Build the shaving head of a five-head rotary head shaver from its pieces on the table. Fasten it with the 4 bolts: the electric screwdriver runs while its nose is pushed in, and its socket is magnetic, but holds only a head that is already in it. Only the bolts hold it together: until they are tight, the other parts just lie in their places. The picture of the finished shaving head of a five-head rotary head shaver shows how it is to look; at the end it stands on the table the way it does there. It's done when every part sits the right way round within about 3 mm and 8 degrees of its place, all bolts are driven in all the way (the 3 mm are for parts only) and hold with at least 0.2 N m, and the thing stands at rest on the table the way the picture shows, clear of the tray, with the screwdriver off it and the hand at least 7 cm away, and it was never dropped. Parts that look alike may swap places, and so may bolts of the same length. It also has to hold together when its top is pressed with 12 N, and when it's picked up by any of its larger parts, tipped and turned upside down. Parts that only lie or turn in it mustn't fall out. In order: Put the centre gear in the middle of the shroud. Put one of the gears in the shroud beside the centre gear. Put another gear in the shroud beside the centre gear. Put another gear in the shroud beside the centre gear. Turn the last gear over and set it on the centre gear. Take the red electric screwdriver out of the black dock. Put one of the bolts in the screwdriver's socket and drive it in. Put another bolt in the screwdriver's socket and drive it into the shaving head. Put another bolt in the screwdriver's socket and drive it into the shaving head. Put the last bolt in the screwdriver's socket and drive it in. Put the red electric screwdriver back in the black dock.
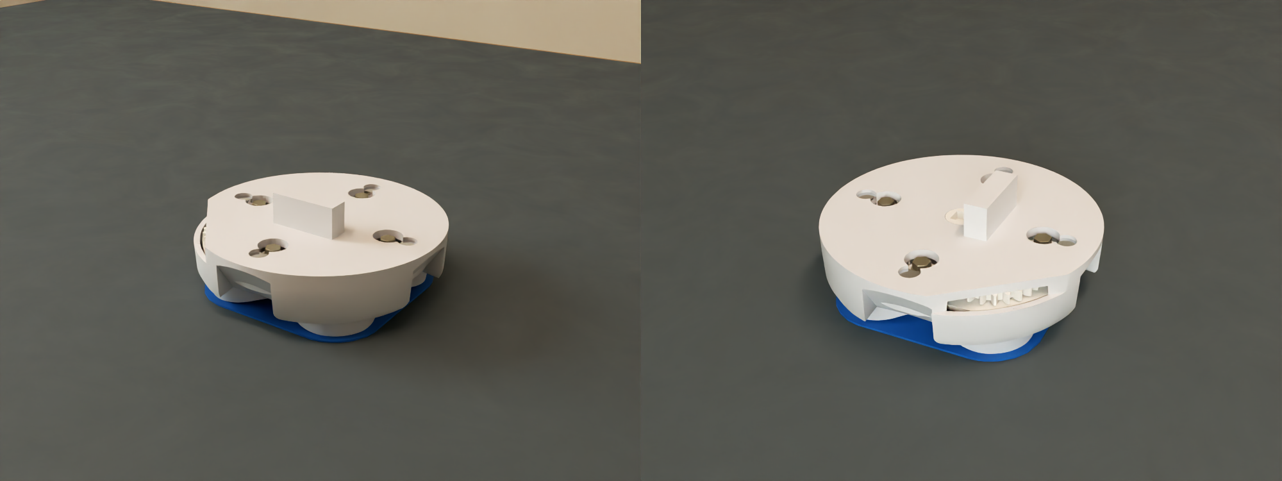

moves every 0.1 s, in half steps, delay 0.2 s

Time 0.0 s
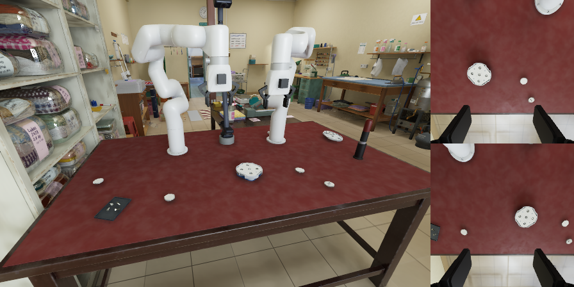C524 R504548456500600500598500521089e422493524 L568555469500600500598500521089e614493565

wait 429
R500500500500502500465 L500500500500500500465
R498502498 L502502498500498500500
R493510493500510500500 L509508496500494500500
R484522485500524500500 L518518489500490500500
R476536475500540500500 L528530481500484500500
R462548465500558500500 L542544469500474500500
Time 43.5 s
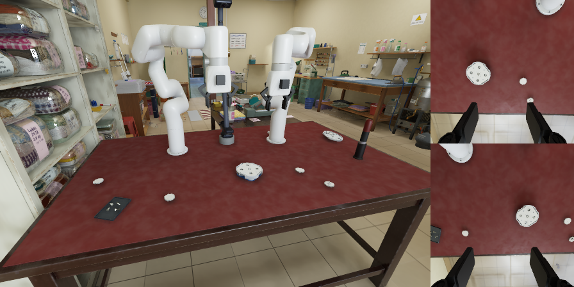C524 R502550455500600500599500512072e422493525 L569557468500600500597500525063e614493565

R451560457500568500500 L551556463500468500500
R449566454500572500500 L552560459500466500500
R448572452500576500500 L556566457500464500500
R448572452498576500500 L556564457498464500500
R446568452498576500500 L556562457498464500500
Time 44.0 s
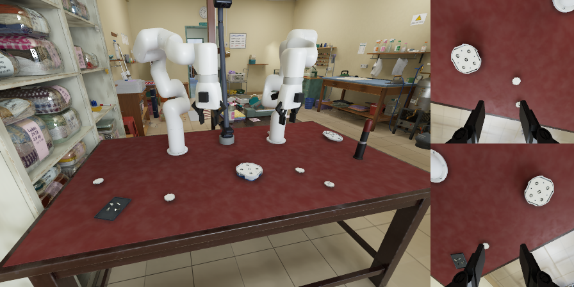C524 R489569442500600501583501444054e425493526 L584573457500600501584499555054e609492559

R444570449498576500500 L557566455498464500500
R444568449498576500500 L557566455498464500500
R441572455498576500500 L557566455498464500500
R445570457498574500500 L557562455498464502500
R445572454498576500500 L556562457498464502500
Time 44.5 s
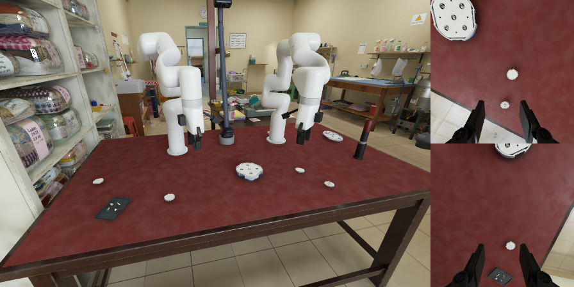C524 R473588428500600501524501403054e433492521 L600591444500600501560499580054e603492546

R450572452498576500500 L554562459498466500500
R450572450498576500500 L556564457498464500500
R450570450498574500500 L556564459498464500500
R450566450498572500500 L556558461498466500500
R455558455500566500500 L547550466498472500500
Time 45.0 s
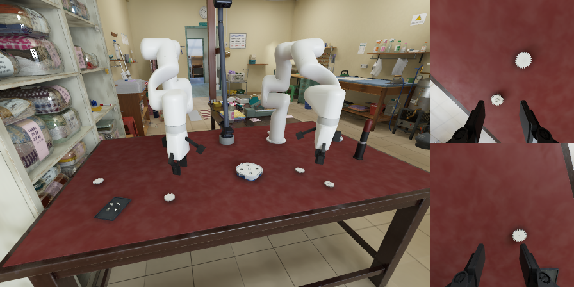C524 R461606416500600501460501408054e444493507 L614607435500600500533500594054e597497527

R466544465498552500500 L536538472498478500500
R480530478498532500500 L522526482500486500500
R488516488498516502500 L510514490500492500500
R495506493498506502500 L505508497
R500502498500502500500
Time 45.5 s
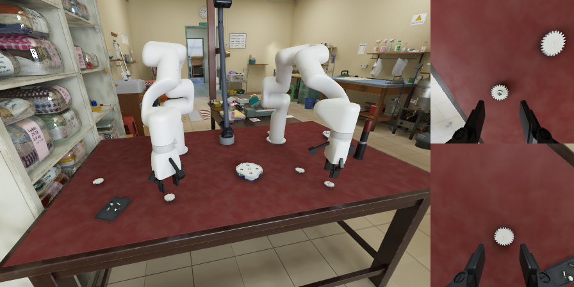C524 R452616408500600500426500433054e451497495 L623616429500600501515499599054e596503516

hold
hold
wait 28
L500500498
L500502498
L500506498
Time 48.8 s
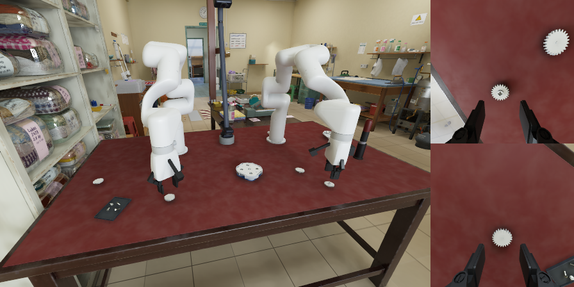C524 R452617408500600500426500433054e451497495 L623617428500600500515500599054e596503516

L500516498
L501526496e491512482
L500534498502502502500
L500534498
L502528498
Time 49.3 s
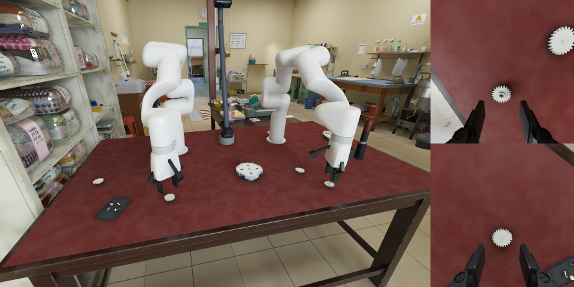C524 R452617408500600500426500433054e451497495 L623622428499600501516499599054e595505512

L496522499
L498518500
L502514500
L500510500
hold
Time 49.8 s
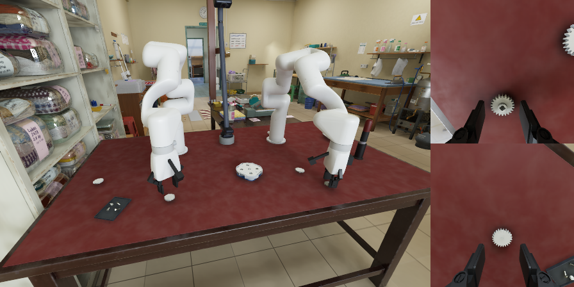C524 R452617408500600500426500433054e451497495 L623627427499600501516499599054e595508509

L500502500
hold
L500500500500500500460
L500500500500500500460
L500500500500500500460
L500500500500500500460
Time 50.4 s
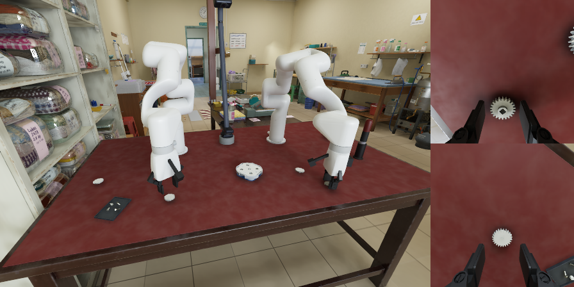C524 R452617408500600500426500433054e451497495 L623628427499600501516499599053e595508509

L500500500500500500460
L500500500500500500490
L500500500500500500490
L500500500500500500490
hold
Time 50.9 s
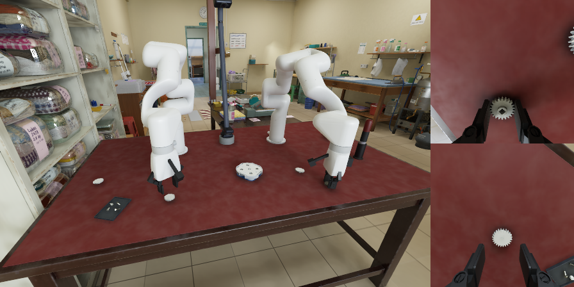C524 R452617408500600500426500433054e451497495 L623628427499600501516499599038e595508509

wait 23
L500498500
L500494500
L498482500
L496470501
L487456502500498500500
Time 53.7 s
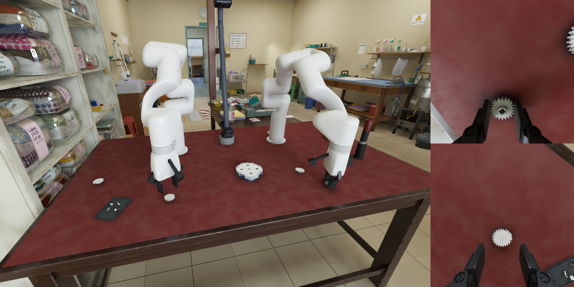C524 R452617408500600500426500433054e451497495 L623627427499600501516499599038e595507510

L476444508
L459432511502496498500
L448426517502494498500
L436424519500492500500
L433432524502492500500
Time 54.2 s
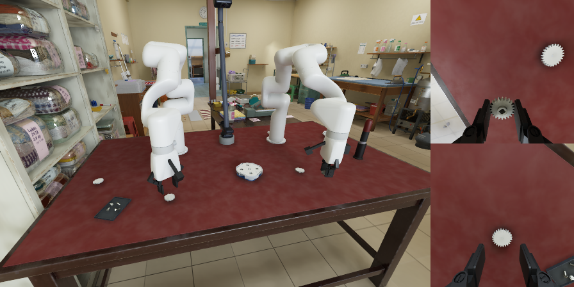C524 R452617408500600500426500433054e451497495 L613608430500600501512499599038e595500521

L427438523502494500500
L418442524502492500500
L418452528500492500500
L413460529500494500500
L411472529502492498500
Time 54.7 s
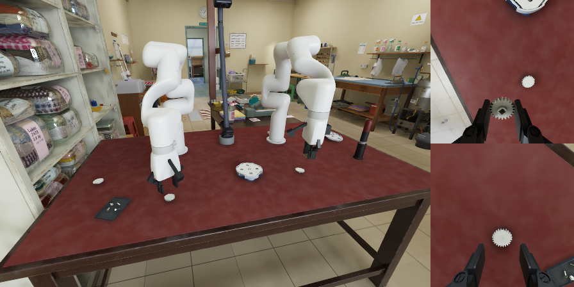C524 R452617408500600500426500433054e451497495 L594594436499600500505500600038e597494535

L407484530502492500500
L405498530500494500500
L410512528500494500500
L411528531500492500500
L416538527500492500500
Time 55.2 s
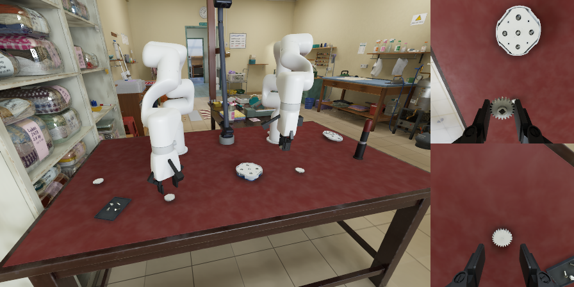C524 R452617408500600500426500433054e451497495 L566592445500600501498499600038e596493540

L418548526500494500500
L422556525500494500500
L426564525500492502500e458512482
L439564522498494502500
L455562514498496500500
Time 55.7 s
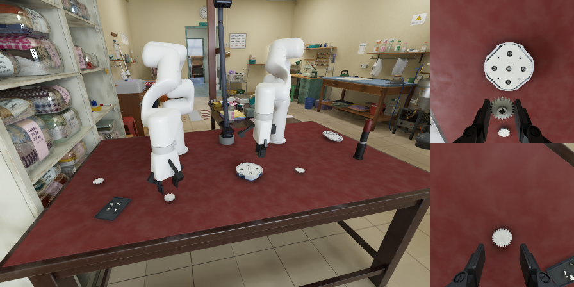C524 R452617408500600500426500433054e451497495 L546605451500600502491498600038e587495536

L472554509
L487542504500498502500
L498526502
L502514498
L500506500
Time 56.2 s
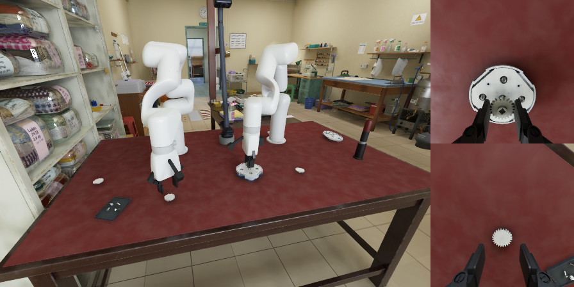C524 R452617408500600500426500433054e451497495 L539618453500600501488499599038e580499531

hold
hold
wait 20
L500502500
L500504500
L500506502
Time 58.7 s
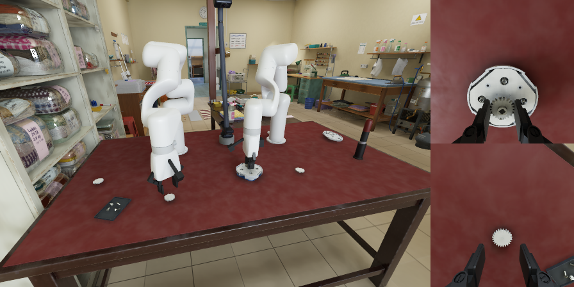C524 R452617408500600500426500433054e451497495 L539619453500600501489499599038e580499531

L500506502
L500506500
L500504500
hold
hold
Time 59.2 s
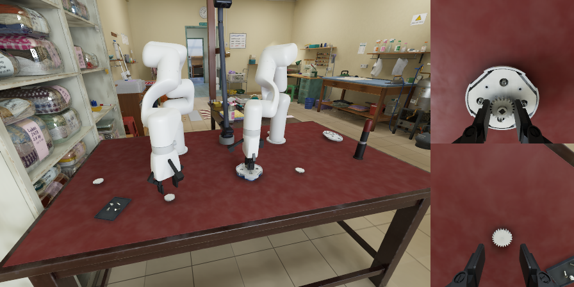C524 R452617408500600500426500433054e451497495 L539620453500600501489499599038e579499530

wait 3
L502502500
hold
L502504500
L500504500
L500504500
L500504500
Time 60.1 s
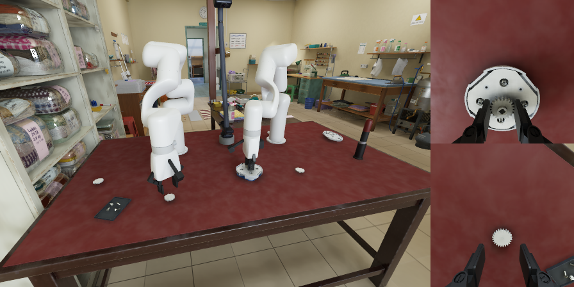C524 R452617408500600500426500433054e451497495 L540621454500600501489499599038e579500530

hold
L500504502
hold
L498504500
hold
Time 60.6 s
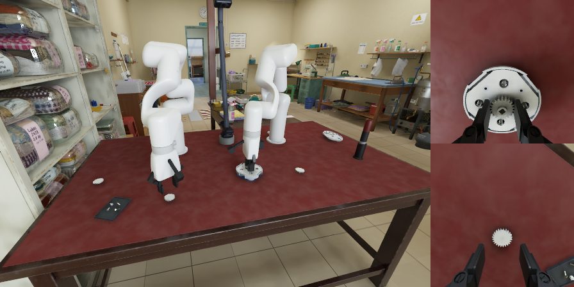C524 R452617408500600500426500433054e451497495 L539622454500600501489499599038e578500530

L500504498
hold
hold
L500502500
hold
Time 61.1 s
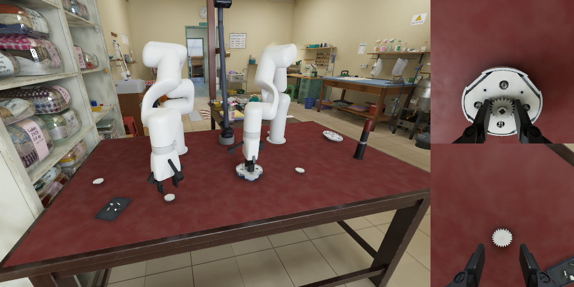C524 R452617408500600500426500433054e451497495 L539623454500600501489499599038e578500529

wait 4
Le528498481
hold
L500502500500500500500
hold
hold
hold
